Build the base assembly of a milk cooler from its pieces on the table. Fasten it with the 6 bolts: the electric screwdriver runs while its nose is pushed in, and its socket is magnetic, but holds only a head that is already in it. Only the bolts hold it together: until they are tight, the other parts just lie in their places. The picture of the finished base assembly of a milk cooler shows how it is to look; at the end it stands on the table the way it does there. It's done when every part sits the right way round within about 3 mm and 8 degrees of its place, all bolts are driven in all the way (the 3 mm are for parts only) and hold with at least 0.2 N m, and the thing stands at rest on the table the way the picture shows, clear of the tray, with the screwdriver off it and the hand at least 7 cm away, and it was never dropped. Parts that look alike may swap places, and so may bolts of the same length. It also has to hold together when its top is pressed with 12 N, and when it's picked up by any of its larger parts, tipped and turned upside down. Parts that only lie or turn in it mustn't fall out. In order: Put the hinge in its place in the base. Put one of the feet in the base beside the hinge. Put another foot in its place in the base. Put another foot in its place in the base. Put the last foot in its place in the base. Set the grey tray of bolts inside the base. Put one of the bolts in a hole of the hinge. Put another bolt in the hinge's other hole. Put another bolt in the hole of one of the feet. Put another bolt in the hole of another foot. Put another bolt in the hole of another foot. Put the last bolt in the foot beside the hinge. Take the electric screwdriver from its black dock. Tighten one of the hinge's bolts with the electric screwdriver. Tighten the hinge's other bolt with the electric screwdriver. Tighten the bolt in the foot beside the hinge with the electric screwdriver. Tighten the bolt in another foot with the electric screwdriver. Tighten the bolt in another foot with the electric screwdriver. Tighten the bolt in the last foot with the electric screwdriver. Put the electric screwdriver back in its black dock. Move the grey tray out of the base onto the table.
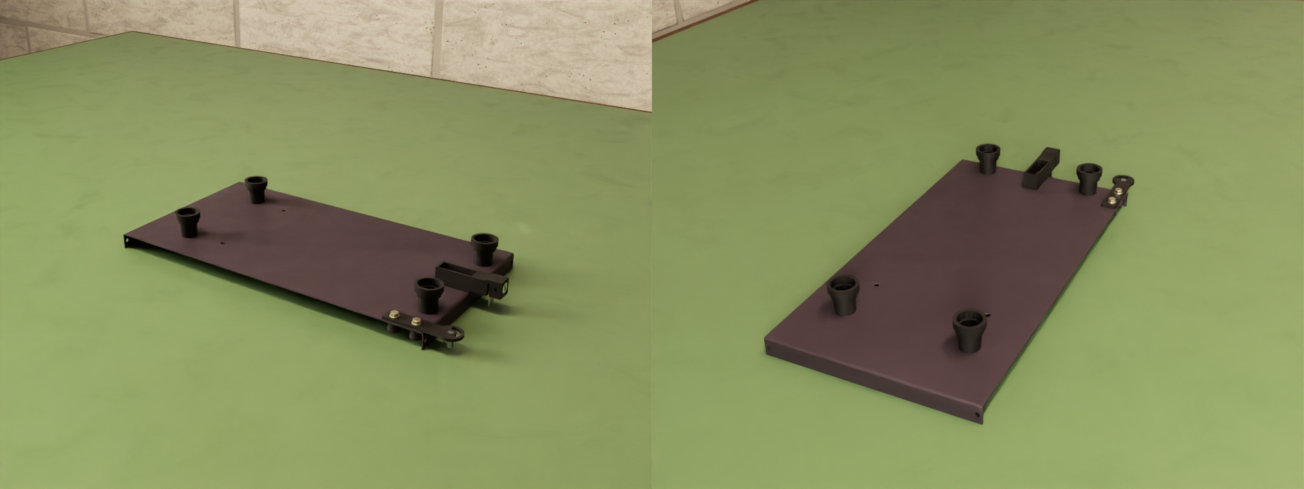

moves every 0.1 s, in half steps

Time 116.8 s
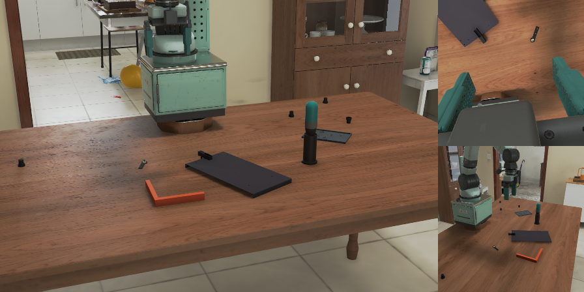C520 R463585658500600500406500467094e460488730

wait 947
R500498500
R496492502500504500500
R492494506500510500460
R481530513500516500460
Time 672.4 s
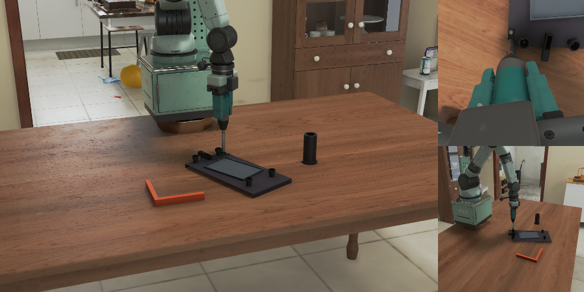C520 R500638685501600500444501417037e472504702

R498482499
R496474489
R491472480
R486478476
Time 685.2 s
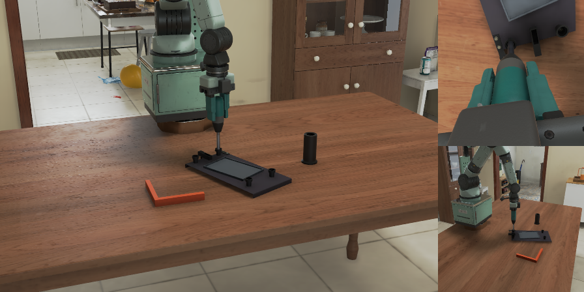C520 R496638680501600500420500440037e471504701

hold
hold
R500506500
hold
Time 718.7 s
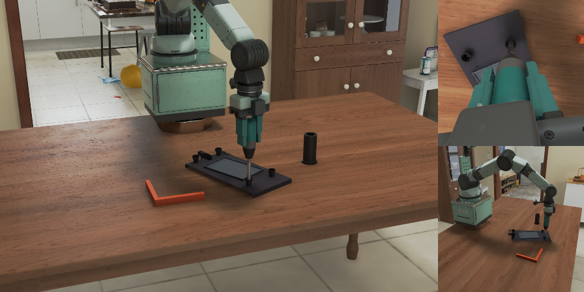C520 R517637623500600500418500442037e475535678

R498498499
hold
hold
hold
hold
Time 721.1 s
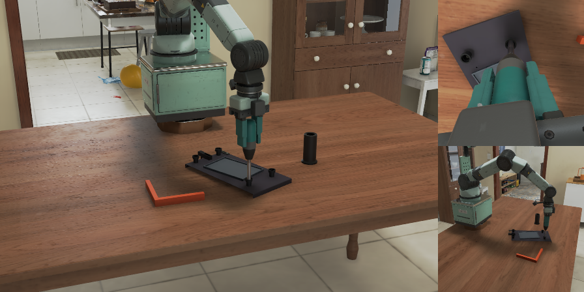C520 R517637623500600499418500442037e475535678

hold
R499510502
hold
hold
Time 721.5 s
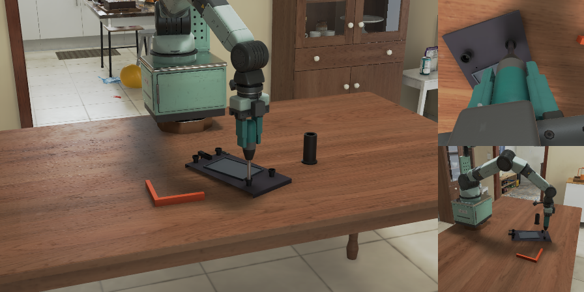C520 R517638623500600499418500442037e475535678

hold
hold
hold
hold
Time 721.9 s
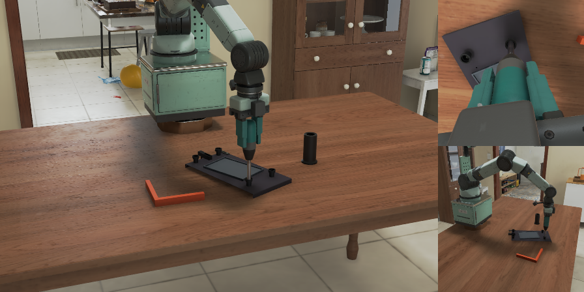C520 R517638623500600499418500442037e475535678

hold
hold
hold
hold
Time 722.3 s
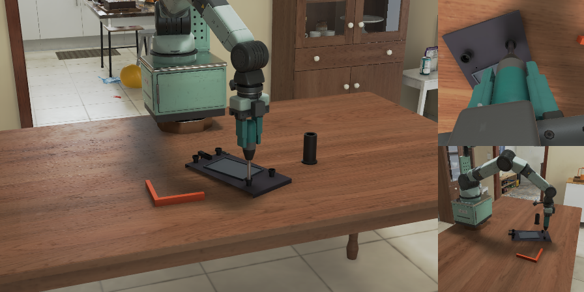C520 R517638623500600499418500442037e475535678

R499510502
hold
hold
hold
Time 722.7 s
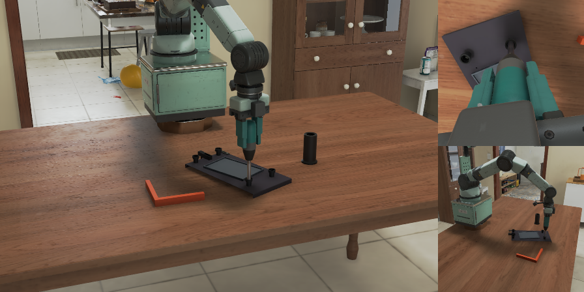C520 R517638623500600499418500442037e475535677

hold
hold
hold
hold
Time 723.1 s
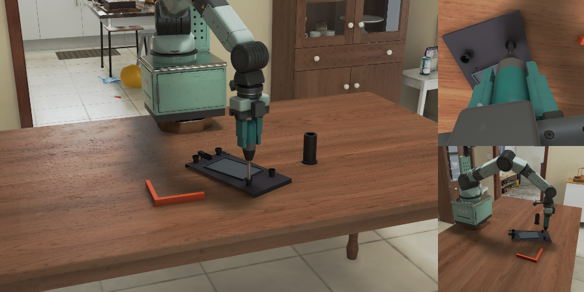C520 R517638623500600499418500442037e475535677

hold
hold
hold
hold
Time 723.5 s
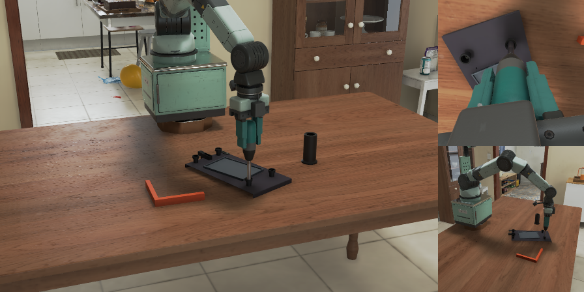C520 R517638623500600499418500442037e475535677

hold
hold
R499508502
hold
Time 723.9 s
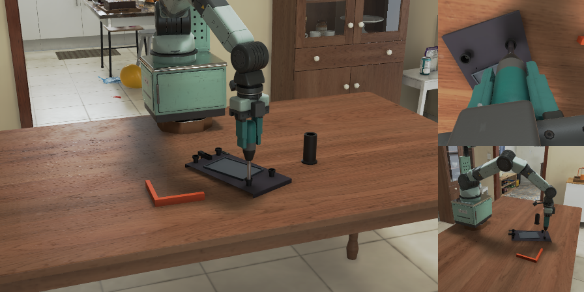C520 R517638623500600499418500442037e475535677

hold
R497508503
hold
hold
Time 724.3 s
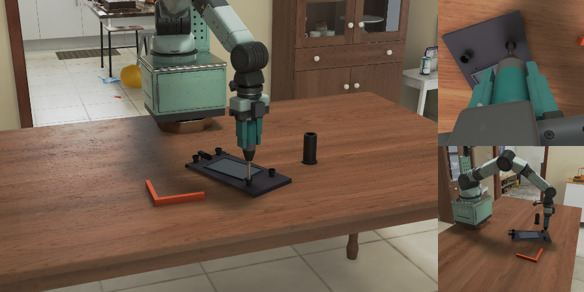C520 R517638623500600499419500441037e475535677

R499508502
hold
hold
R499508502
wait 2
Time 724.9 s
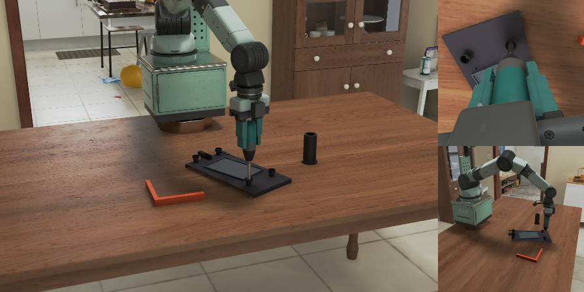C520 R517638623500600499418500442037e475535677

hold
hold
R499510502
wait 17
R499504502
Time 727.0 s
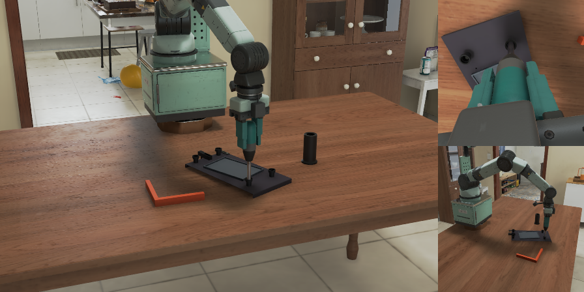C520 R517639623500600500418500442037e475536677

R500490500
R500478500
R501470498
R506462502
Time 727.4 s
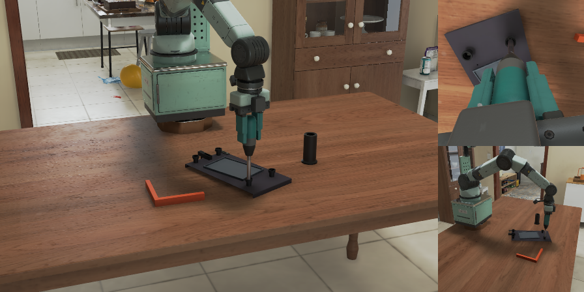C520 R517634623500600500418500442037e475534678

R521466515
R540472533
R559482551
R568492559
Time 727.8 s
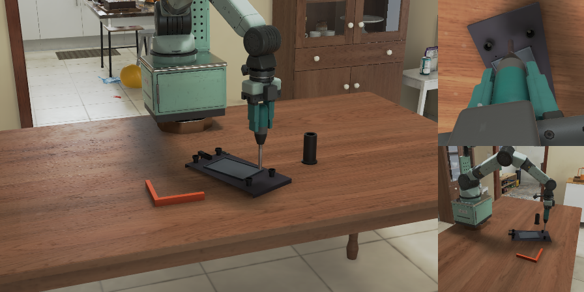C520 R527629631500600500418499442037e479529682

R560510550
R537516531
R516512516
hold
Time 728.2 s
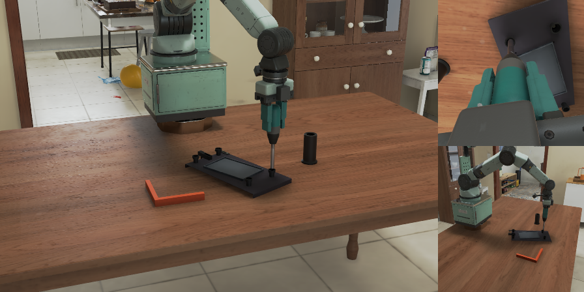C520 R534632637500600500418499442037e485528684

hold
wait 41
R502498501500502500500
R501500506500512500500
R499504507500520500500
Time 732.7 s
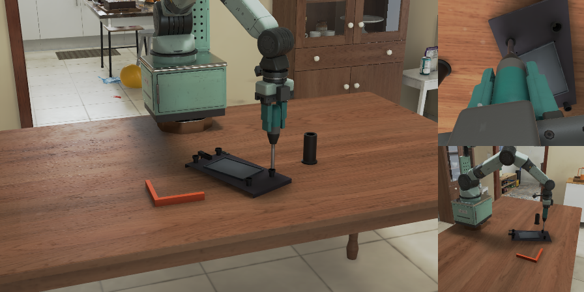C520 R534632637500600500418500443037e485528684

R499506504500522500500
R500504500500522500500
R500504500500524500500
R500504500500524500500
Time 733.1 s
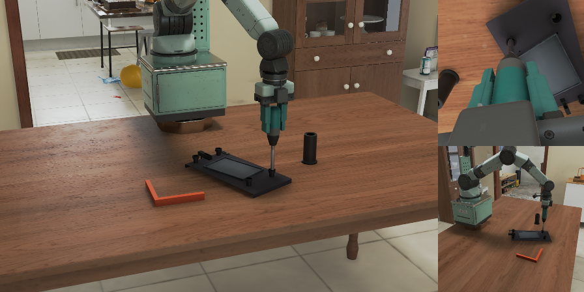C520 R534633638500600500408500460037e487528685

R500506500500522500500
R500506500500520500500
R499504502
R497502500
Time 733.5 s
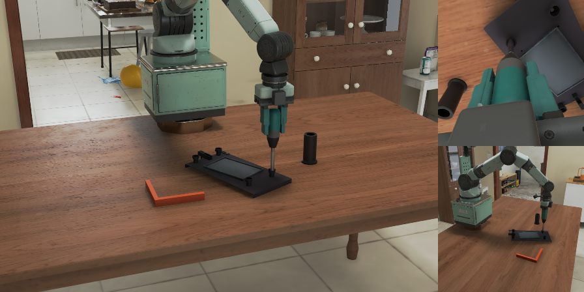C520 R534635638500600500404500473037e488528685

R497504500500500500500
R499504502
R500504500
R500502500
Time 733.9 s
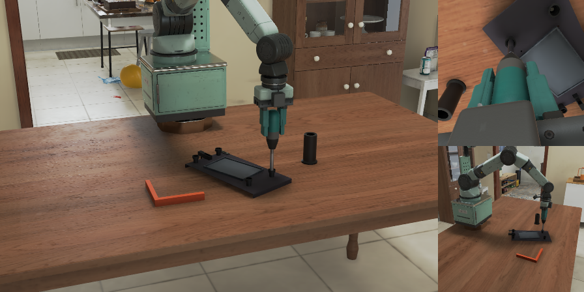C520 R534636638500600500404500473037e488529685

hold
R500500500
hold
hold
R500500500
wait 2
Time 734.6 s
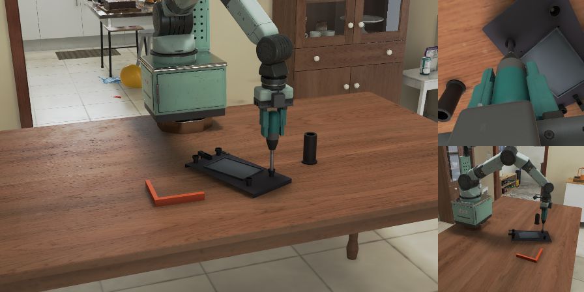C520 R534636638500600500404500473037e488529685

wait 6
R503498500
hold
R503498497
hold
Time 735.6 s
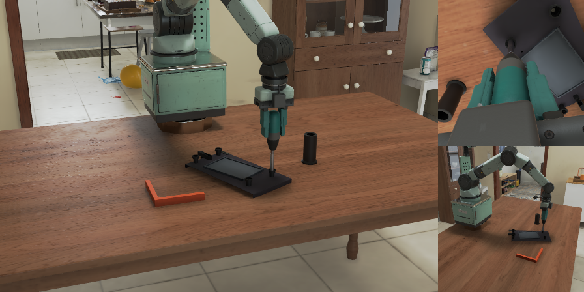C520 R534637638500600500404500473037e488529685

R501500498
R500500500
hold
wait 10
R500502500e494506495
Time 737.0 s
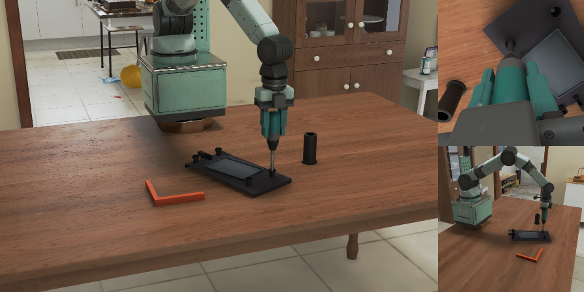C520 R534637638500600500404500473037e488529685

R500506500
R497508500
R499510502
R499510502
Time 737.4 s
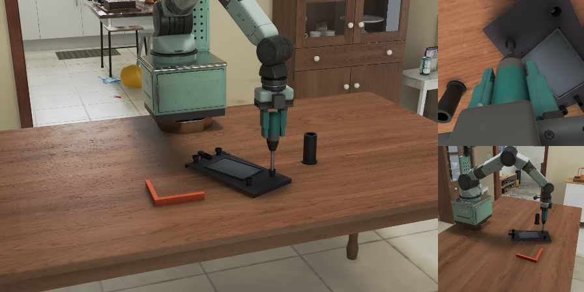C520 R534637638500600500404500473037e487530684

hold
hold
R500508500
hold
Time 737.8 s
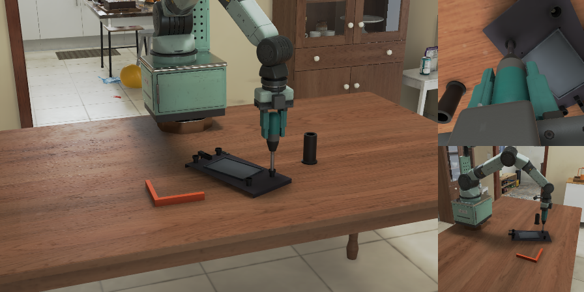C520 R534637638500600500404500473037e487530684

R499508502
hold
R499508502
hold
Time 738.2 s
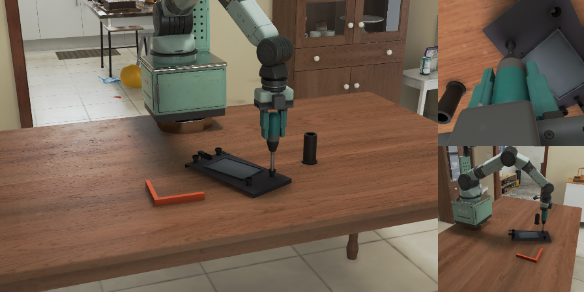C520 R534638638500600500404500473037e487530684

hold
hold
hold
hold
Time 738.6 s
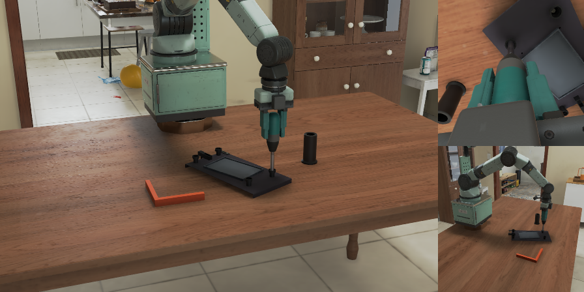C520 R534638638500600500404500473037e488530684

hold
hold
R499508502
hold
